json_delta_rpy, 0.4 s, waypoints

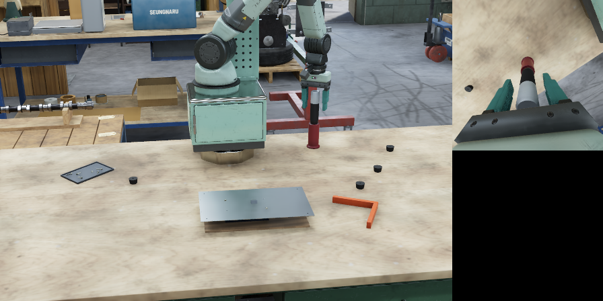R -23 320 158, 0 -1 -100, -50 -87 0, 62. Camera 2013 -197 838, -92 9 -38, 10 99 -2

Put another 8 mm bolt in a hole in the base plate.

{"arm": {"position": {"x": 0.1, "y": -0.1, "z": 39.1}, "rotation": {"roll": 0.0, "pitch": -0.1, "yaw": 0.0}}}
